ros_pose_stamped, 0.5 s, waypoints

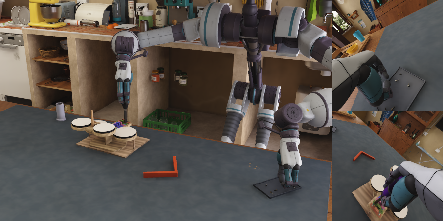R 612 -416 954, 4 2 -100, 94 34 4, 25, tips 23 35 153, 34 79 154, 9 81 154. L 751 330 789, 4 -2 -100, -88 -48 -3, 0, tips 24 -45 133, 27 -72 135, 9 -54 93. Base. Camera 2017 472 1547, -84 -41 -37, -44 90 0
right_pose: {position: {x: 0.6116, y: -0.4164, z: 0.9543}, orientation: {x: 0.572, y: 0.820, z: 0.017, w: 0.010}}
right_gripper: {position: 0.0246}
right_thumb: {thumb_x: 0.0227, thumb_y: 0.0352, thumb_z: 0.1528}
right_index: {index_x: 0.0336, index_y: 0.0793, index_z: 0.1543}
right_middle: {middle_x: 0.0090, middle_y: 0.0812, middle_z: 0.1538}
left_pose: {position: {x: 0.7513, y: 0.3296, z: 0.7886}, orientation: {x: -0.859, y: 0.512, z: -0.023, w: 0.003}}
left_gripper: {position: 0.0000}
left_thumb: {thumb_x: 0.0244, thumb_y: -0.0447, thumb_z: 0.1330}
left_index: {index_x: 0.0272, index_y: -0.0720, index_z: 0.1353}
left_middle: {middle_x: 0.0088, middle_y: -0.0543, middle_z: 0.0931}
base: {forward: 0.0000, left: 0.0000, turn_left: 0.000}

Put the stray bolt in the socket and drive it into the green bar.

right_pose: {position: {x: 0.6098, y: -0.4173, z: 0.9543}, orientation: {x: 0.573, y: 0.820, z: 0.015, w: 0.008}}
right_gripper: {position: 0.0104}
right_thumb: {thumb_x: 0.0230, thumb_y: 0.0601, thumb_z: 0.1448}
right_index: {index_x: 0.0316, index_y: 0.0702, index_z: 0.1515}
right_middle: {middle_x: 0.0087, middle_y: 0.0672, middle_z: 0.1479}
left_pose: {position: {x: 0.7520, y: 0.3293, z: 0.7896}, orientation: {x: -0.859, y: 0.512, z: -0.023, w: 0.003}}
left_gripper: {position: 0.0009}
left_thumb: {thumb_x: 0.0244, thumb_y: -0.0451, thumb_z: 0.1333}
left_index: {index_x: 0.0272, index_y: -0.0720, index_z: 0.1352}
left_middle: {middle_x: 0.0088, middle_y: -0.0544, middle_z: 0.0932}
base: {forward: -0.0001, left: -0.0001, turn_left: 0.000}
